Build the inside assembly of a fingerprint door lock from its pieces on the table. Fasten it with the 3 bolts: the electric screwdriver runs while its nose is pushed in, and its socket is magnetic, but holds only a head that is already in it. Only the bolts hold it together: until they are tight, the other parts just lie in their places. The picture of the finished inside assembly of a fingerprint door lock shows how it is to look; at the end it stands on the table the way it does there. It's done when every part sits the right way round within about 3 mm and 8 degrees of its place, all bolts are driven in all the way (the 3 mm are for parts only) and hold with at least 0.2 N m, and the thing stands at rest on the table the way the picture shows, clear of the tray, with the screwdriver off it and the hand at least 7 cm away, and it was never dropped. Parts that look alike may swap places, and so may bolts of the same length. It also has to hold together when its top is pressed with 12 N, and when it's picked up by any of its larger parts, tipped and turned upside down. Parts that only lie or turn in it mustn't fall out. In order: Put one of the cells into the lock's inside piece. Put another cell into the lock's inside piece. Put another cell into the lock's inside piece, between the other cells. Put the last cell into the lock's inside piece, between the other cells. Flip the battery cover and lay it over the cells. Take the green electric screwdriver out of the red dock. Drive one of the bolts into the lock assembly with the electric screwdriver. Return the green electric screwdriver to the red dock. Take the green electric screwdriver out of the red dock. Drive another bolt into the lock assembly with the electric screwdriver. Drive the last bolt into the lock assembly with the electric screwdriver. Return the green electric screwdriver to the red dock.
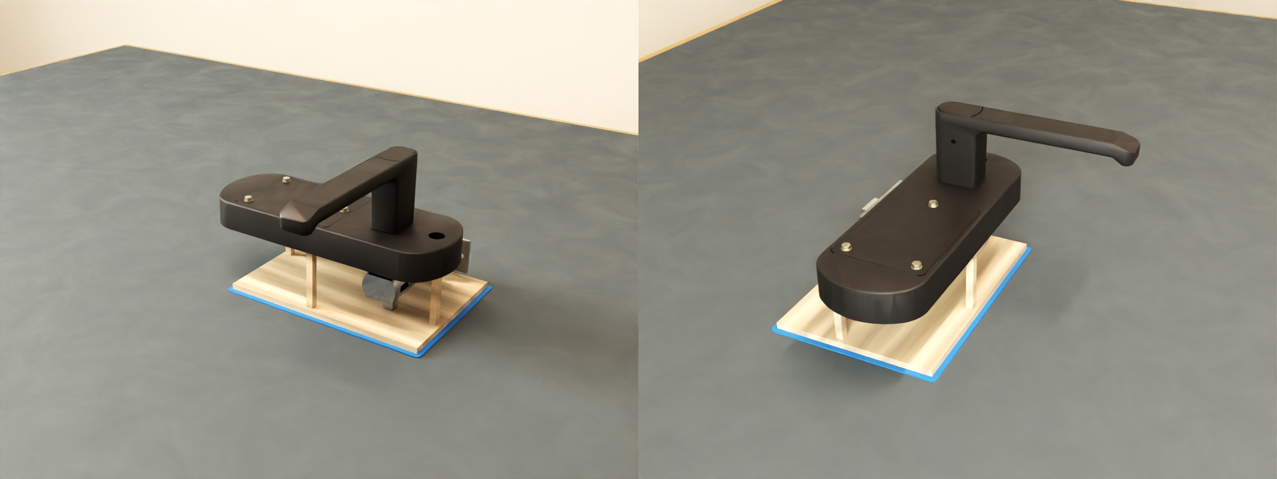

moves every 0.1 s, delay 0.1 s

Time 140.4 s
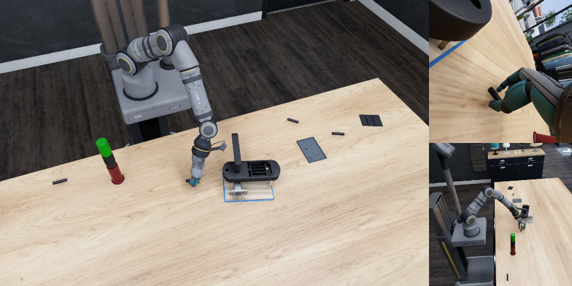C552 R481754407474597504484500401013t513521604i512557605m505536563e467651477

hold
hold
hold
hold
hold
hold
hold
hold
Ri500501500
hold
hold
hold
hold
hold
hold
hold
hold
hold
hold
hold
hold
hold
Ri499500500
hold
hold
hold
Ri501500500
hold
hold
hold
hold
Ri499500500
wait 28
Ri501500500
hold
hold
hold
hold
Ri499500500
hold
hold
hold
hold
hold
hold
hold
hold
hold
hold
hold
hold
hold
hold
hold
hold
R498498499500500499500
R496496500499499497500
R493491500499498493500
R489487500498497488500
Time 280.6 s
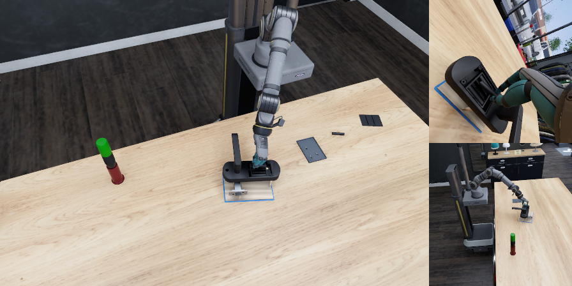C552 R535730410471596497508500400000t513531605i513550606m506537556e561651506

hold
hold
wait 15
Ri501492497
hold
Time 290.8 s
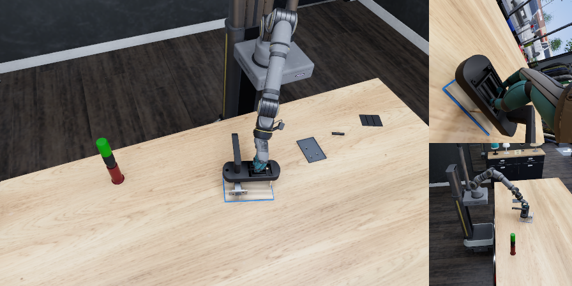C552 R537736411472596497508499400008t512524605i513554605m506537559e561653505

hold
hold
hold
hold
Rt500499500
hold
hold
hold
Rt500498499
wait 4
Rt499499501
hold
Rt500500501
hold
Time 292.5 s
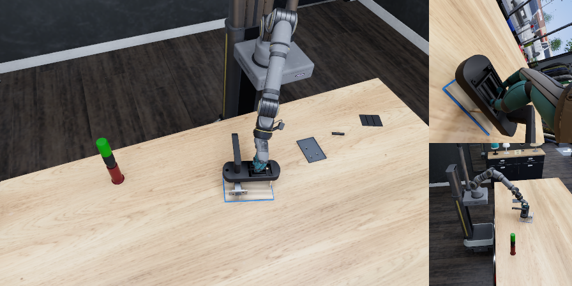C552 R537736411472596497508499400009t512523605i513554605m506537559e561653505

hold
hold
hold
Rt500501500
Rt501501500
hold
hold
hold
hold
Rt501501500
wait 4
Rt501502499
hold
hold
Ri500499500m500500502
hold
hold
Rm499500502
hold
hold
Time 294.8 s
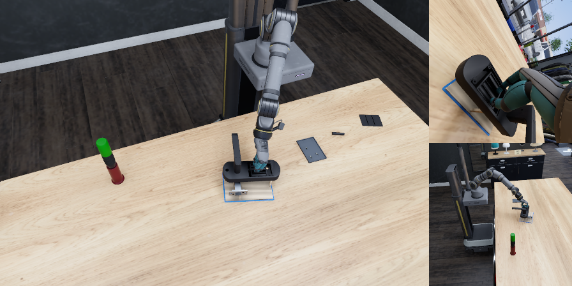C552 R537736411472596497508499400006t513526604i513553605m505536561e561653505

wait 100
R500497500
R500494500
R502489502500500499500
R507484504500500498500t500498500i500502500
R516481510499499496500t500495500i500504500
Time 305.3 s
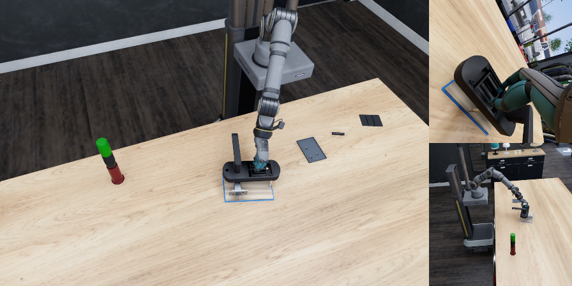C552 R537734411473596497508499400006t513526604i513553605m505536562e561652505

R526480515498499494500
R537484522497499492500
R546490527497499489500
R552496530497499488500
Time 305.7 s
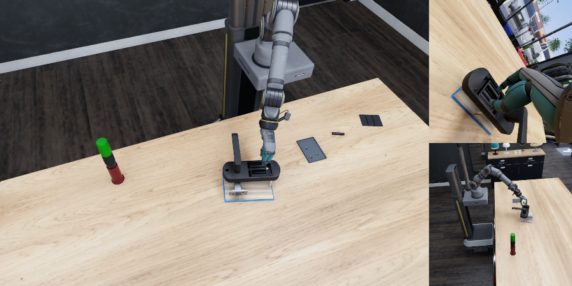C552 R545728416479598495509497400012t513522604i513557605m505536562e562645511

R554500531497499487500
R555503531498500488500
R556506531499500487500
R556508530500501488500
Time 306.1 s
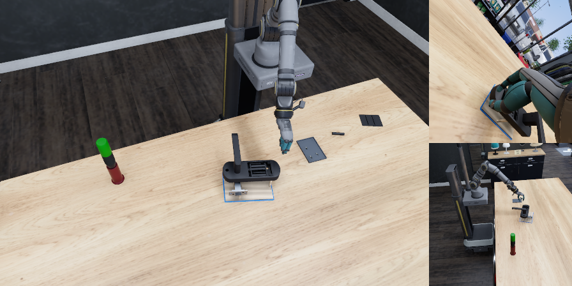C552 R564728426493599490509491401013t513521604i513557605m505536562e564638520

R555510530500501488500
R555511530501502488500
R554512530501502488500
R555512531502503489500
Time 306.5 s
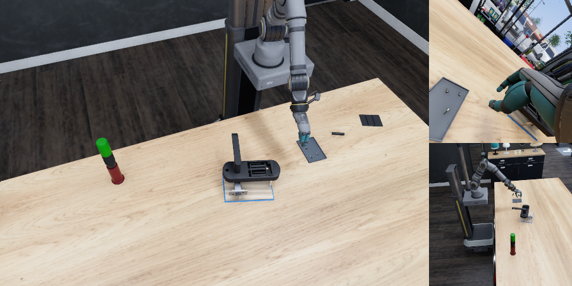C552 R584731437507599490506489401013t513521604i513557605m505536562e568635524

R554513531502504489500
R554513532503504490500
R553514532504505490500
R552514532504505491500
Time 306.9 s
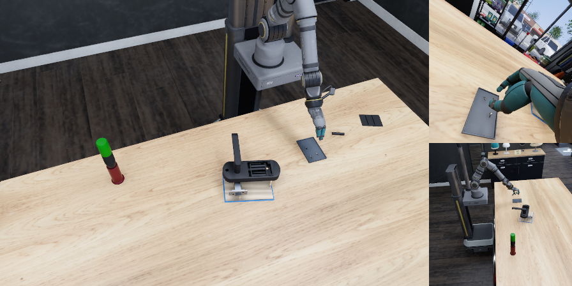C552 R603736448520598491501491400013t513521604i513557605m505536562e575634527

R550515532504506491500
R544515529503505492500
R537514525503504494500
R527512518502503496500
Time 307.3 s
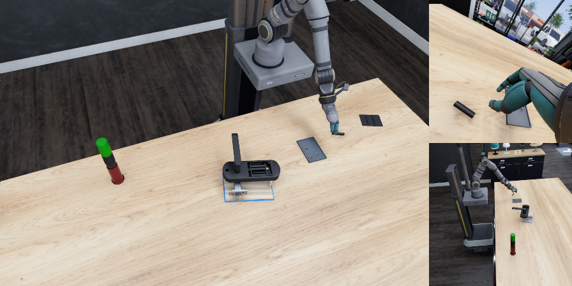C552 R621741459530595494493496400013t513521604i513557605m505536562e584635529

R518509512502502498500
R510506507
hold
hold
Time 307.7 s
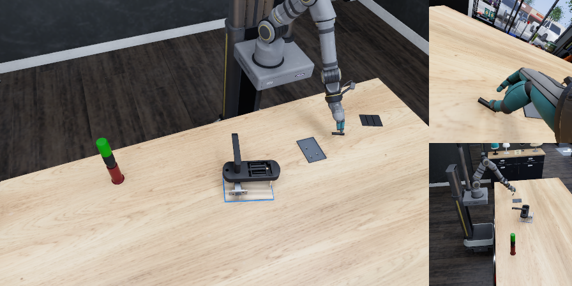C552 R629744465533594495490498400013t513521604i513557605m505536562e589637530

hold
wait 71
R499499499500498501500
R500499499501496502500
R500499499503491505500
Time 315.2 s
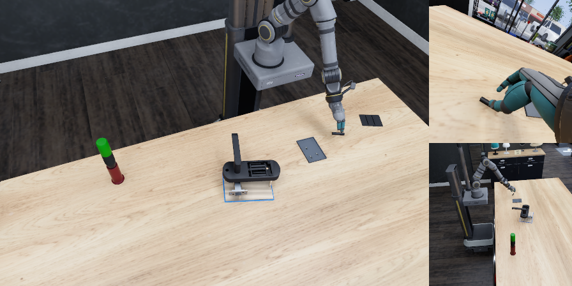C552 R629745465533594496491499400013t513521604i513557605m505536562e589637530

R500499499506486508500
R500498499507480511500
R501497499508476512500
R501497499508473513500
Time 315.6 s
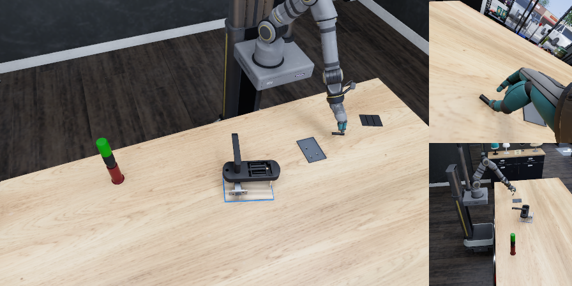C552 R629744465525597505506504400013t513521604i513557605m505536562e590637531

R501497499508472513500
R500497499508471512500e505506494
R500497499507471510500
R500498500507470509500
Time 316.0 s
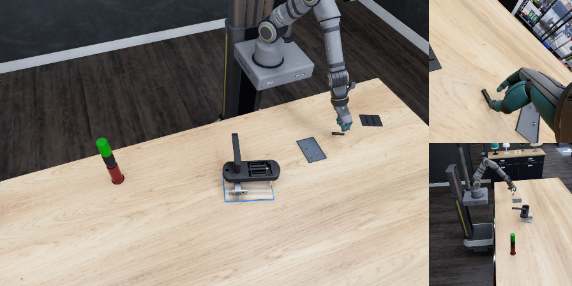C552 R629743465505598519536516408013t513521604i513557605m505536562e593639530

R501498500507470508500
R500498500506469507500
R500498500506469506500
R500498500505469505500
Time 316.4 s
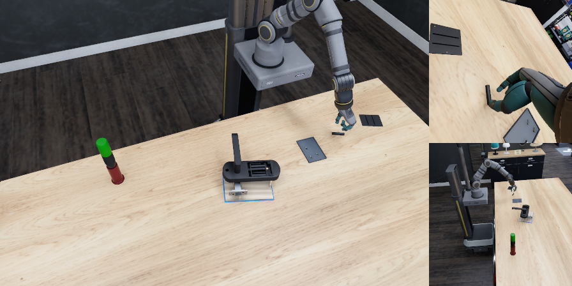C552 R629743465486596526564528429013t513521604i513557605m505536562e593642526

R500498500505469504500
R501498501505469502500
R500498501505469502500
R500498501505469501500
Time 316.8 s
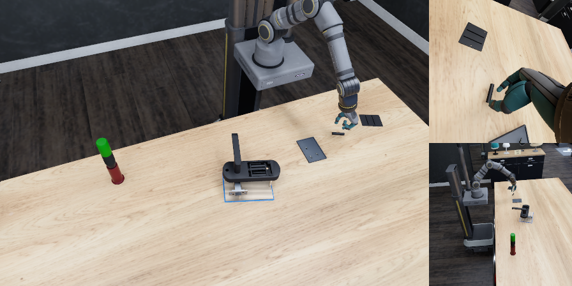C552 R629742464472593523584536459013t513521604i513557605m505536562e592645521

R499499500505469500500
R499499500505468499500
R499499501504468498500
R499499501504468497500e502513489
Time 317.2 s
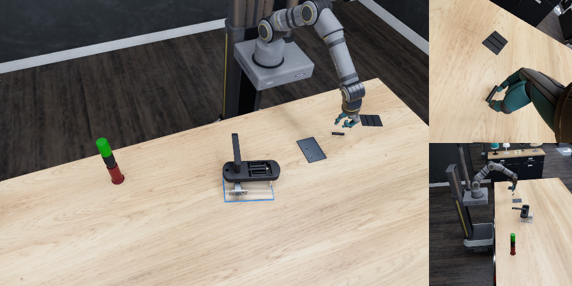C552 R629741464464592516593537495013t513521604i513557605m505536562e591649516

R499500501504469497500
R499500501505469496500
R498500501505469495500
R497500500505469494500
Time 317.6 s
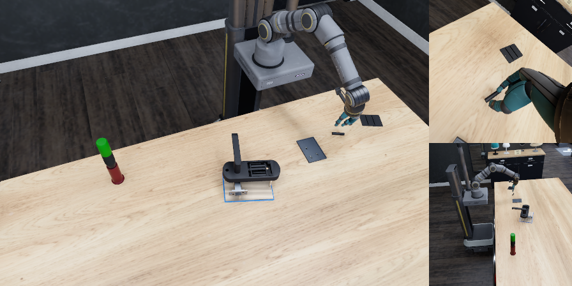C552 R629742464463593506588534533013t513521604i513557605m505536562e591653512

R497500500504469493500
R497501500505470492500
R497501500505470492500
R497502500505470491500
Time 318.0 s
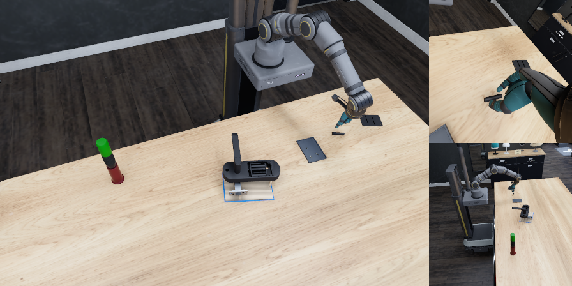C552 R629742464469595498572524565013t513521604i513557605m505536562e590658508

R496503500505470490500
R495504499505470490500
R496505499506471489500
R496508499506472489500
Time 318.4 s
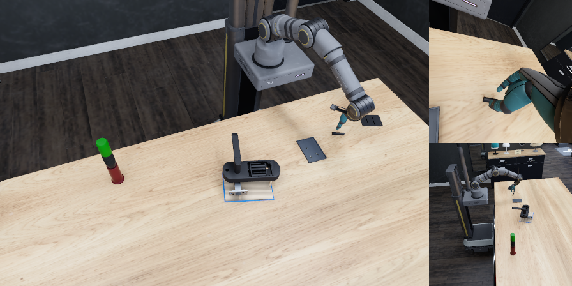C552 R629743464482598495546513588013t513521604i513557605m505536562e590663505

R496512499506474489500
R496516499505478490500
R497519499504483493500
R498519499502489495500
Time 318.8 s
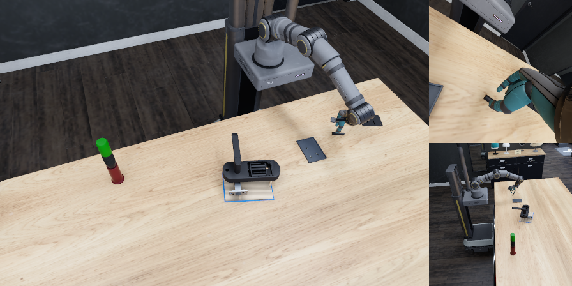C552 R629747464496600499517502599013t513521604i513557605m505536562e590671501

R499518500
R499514500
R499509500
R500504500500500500500
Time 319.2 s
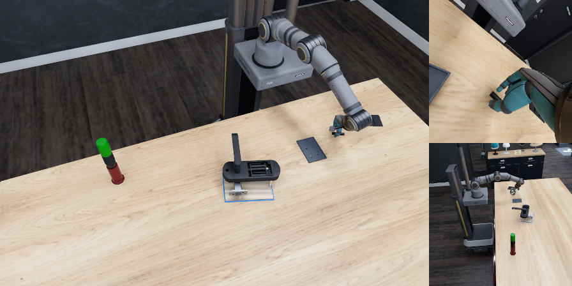C552 R628753465500600500507500600013t513521604i513557605m505536562e590676500

hold
R500501500
hold
hold
hold
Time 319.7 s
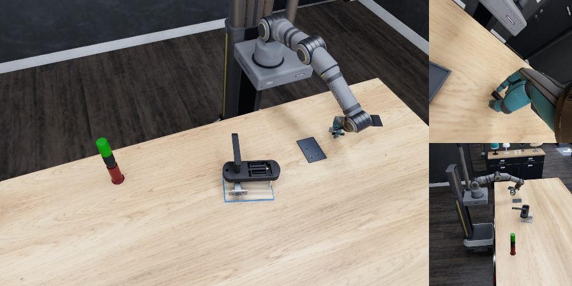C552 R628754465500600501507499600013t513521604i513557605m505536562e590677500

hold
Ri499500501
hold
Ri499501501
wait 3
Ri500501500
hold
Ri500502499
hold
Ri499502500
hold
Rt500504500i500498500
Rt501509498i501492498m500500498
Rt501513497i502488497m500500497
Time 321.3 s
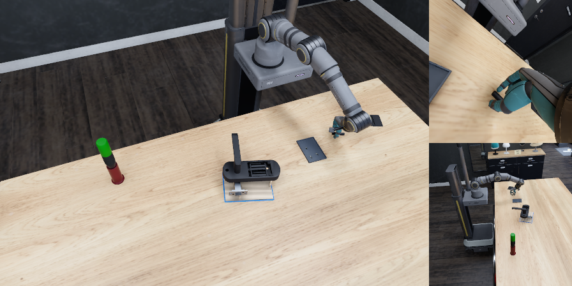C552 R628754464500600501507499600012t513522604i513557605m505536562e590677500

Rt500497501i500502501m500500501
Rt499493502i499507502
Rt499491502i498509502m500500502
Rt499493501i498507501
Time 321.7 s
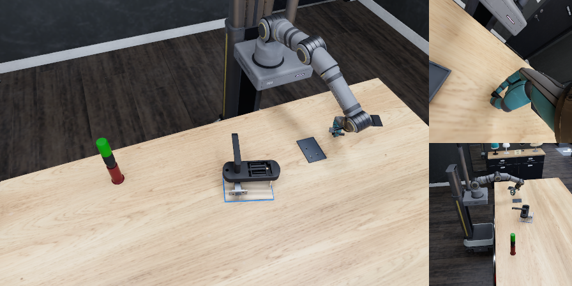C552 R629754464500600500507500600007t513525604i514553605m505536562e590677500

Ri499506501
Ri499506501
hold
hold
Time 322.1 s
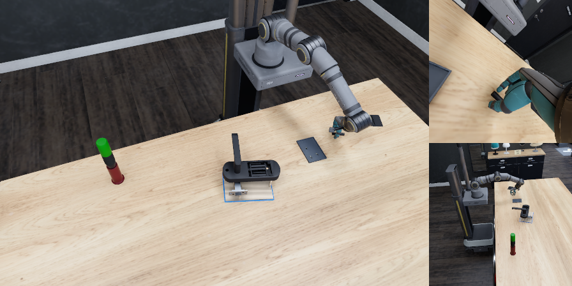C552 R628754464500600500507500600015t512519605i513557605m505536562e590677500

Rt501500500
Rt500502500
hold
Rt500502500
hold
Rt500502499
hold
Ri499504500
hold
Rt500499500
Ri500503501
hold
hold
hold
hold
Ri499502500
hold
hold
Ri500502500
hold
hold
hold
hold
hold
Ri500501501
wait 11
Ri499501500
hold
R499501500
Rt500499501i500499500
Rt500504501i500494500
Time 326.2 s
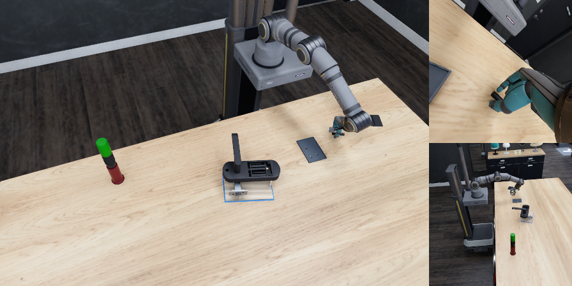C552 R628754465500600501507499600013t512521604i512557605m505536562e590677500

Rt500504500
Rt500506500i501493500
Rt500506500i501492500
R499501499i501491499
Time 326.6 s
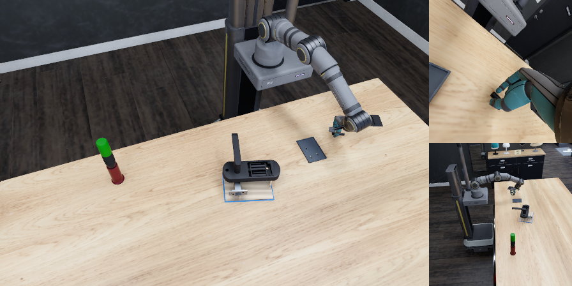C552 R629754465500600501507499600007t513526605i512554606m505536562e590677500

Rt500505500i501490499
Rt500505500i501490499
Rt500504499i501493498
Rt501506498i502491497m500500498
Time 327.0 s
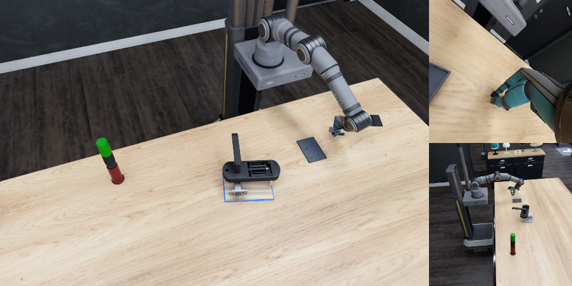C552 R628754465500600501507499600001t512529605i513549607m505536562e590677500

Ri501493497m500500497
Ri501495498
Ri501495498m500500497
Ri501495498
Ri501495498m500500498
Ri501495498m500500498
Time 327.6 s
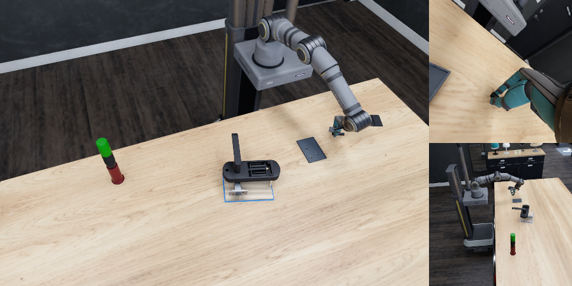C552 R628754465500600501507499600001t513527605i514547606m505536558e590677500

Ri501495498m500501498
Ri500495498
Ri500495498
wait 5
Ri501496498
Ri501496498
Ri501496498
Rt502508498i501496498
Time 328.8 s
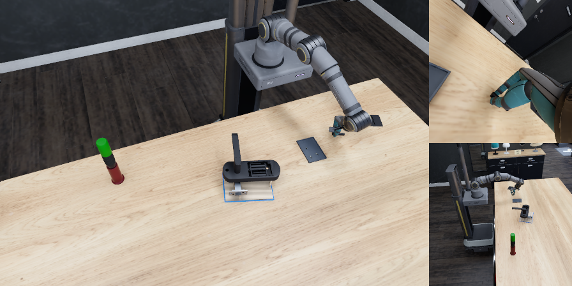C552 R628754465500600501507499600002t513527605i514547606m505537556e590677500

Ri501496498
Ri500496498
Ri500496498
Ri500496498
Ri501496498
Ri501496498
Ri501496498
Ri500496498
Ri500496498
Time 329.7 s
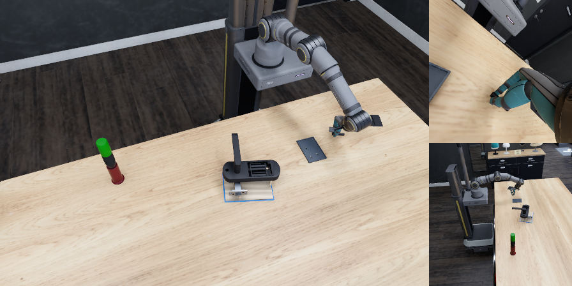C552 R629754465500600501507499600002t513527605i513547606m505537556e590677500

hold
Ri501496498
Ri501496498
Ri501496498
Ri500496498
Ri500496498
hold
Ri501496498
Ri501496498
Rt501508497i501496498
Ri500496498
Ri500496498
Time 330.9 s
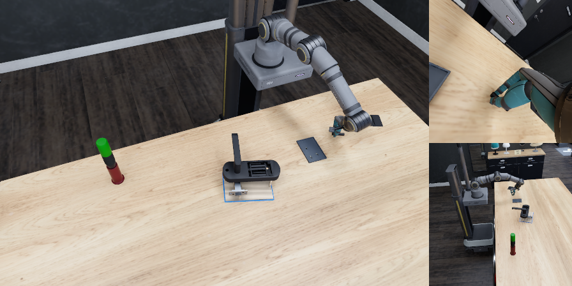C552 R629754465500600501507499600002t513527605i514547606m505537556e590677500

hold
Ri501496498
Ri501496498
R499498499i501496498
R499495499500501500500i500496498
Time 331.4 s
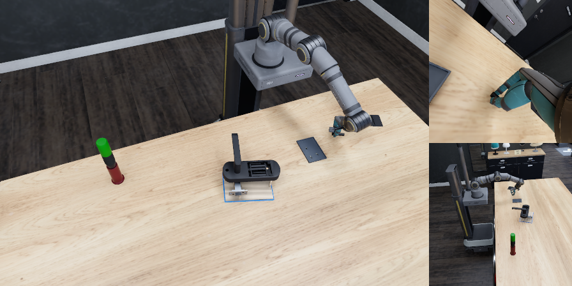C552 R628754465500600501507499600002t513527605i514547606m505537556e590677500

R497490498501503500500i500496498
R495484496501507500500
R490479492502514500500i501496498
R485477489503521500500i501496498
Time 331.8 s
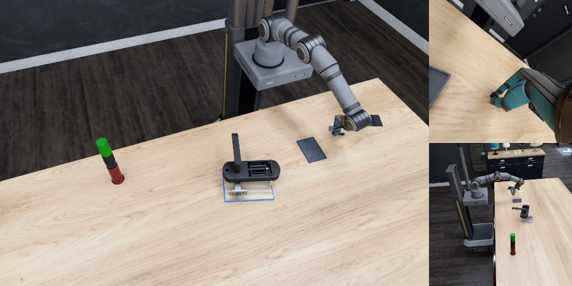C552 R628751464500600501510499599002t513527605i513546606m505537556e589675500

R478477485504526500500i501496498
R474479482505529500500i500496498
R471481480505531500500i500496498
R469483478505532500500
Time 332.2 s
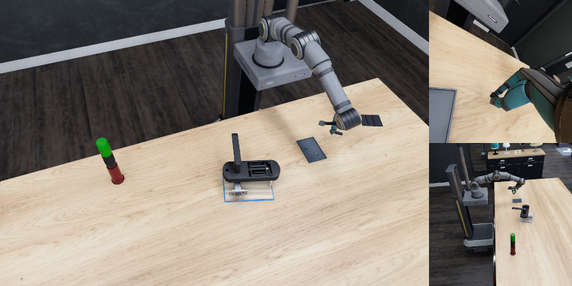C552 R621744459501600505537495593002t513527605i514546606m505537556e582670499

R468484478505532499500i501496498
R467485478505531499500i501496498
R466486478505531499500i501496498e477491500
R466487477505531500500i500496498
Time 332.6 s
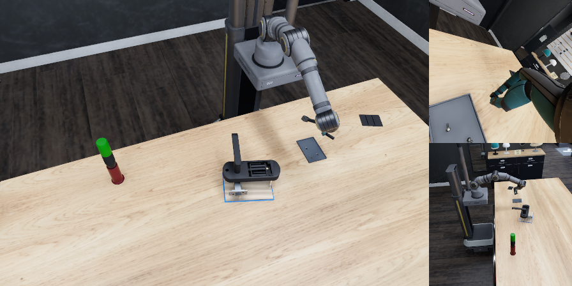C552 R610738451504599510569490571002t513527605i514546606m505537556e572667498

R465487476505532500500i500496498
R465488476505532500500
R465488476505532500500
R466488477505531500500
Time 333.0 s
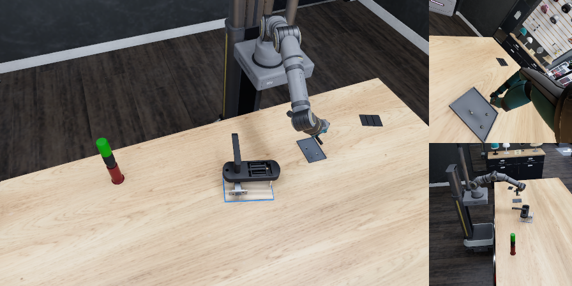C552 R598733443509599514591486539002t513527605i513546606m505537556e564664498

R466489476504531500500
R466489476504531500500
R466490476504532500500
R466490476505532500500
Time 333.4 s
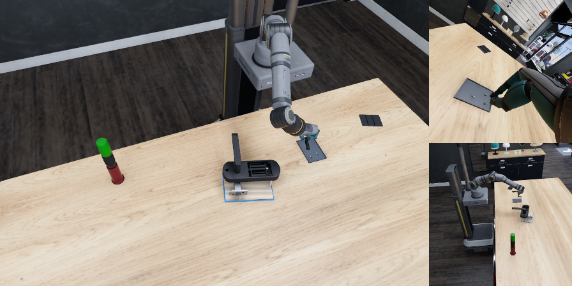C552 R584729434515598515599485497002t513527605i513546606m505537556e556662500

R466491476505532500500
R465491477504531500500
R466492478504531500500
R466493478504532500500
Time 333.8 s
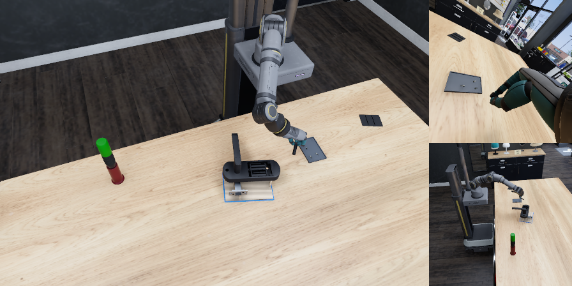C552 R574727427520597514592486464002t513527605i513546606m505537556e552661501

R467495478505532500500
R467496478505532500500
R468496478504531500500
R468497478504532501500i501496498
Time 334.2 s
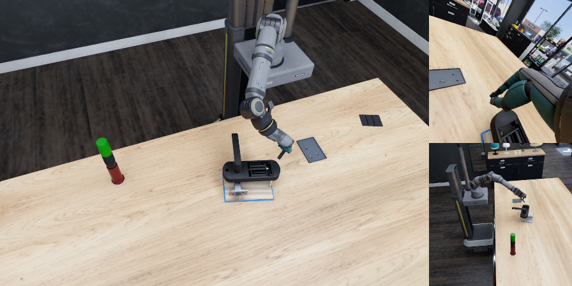C552 R562725419525596511572489431002t513527605i513546606m505537556e550659503

R469499479504532501500i501496498
R470502481504532501500
R474505483504530500500i500497498
R478509485504528500500i500497498
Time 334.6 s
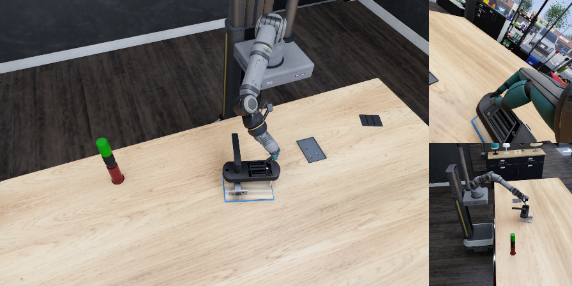C552 R551724412528596506540494409002t513527605i514546606m505537556e549658503

R484513489503523500500i500497498
R489516492502518501500i501497498
R494515496501511501500i501497498
R498512498i501497498
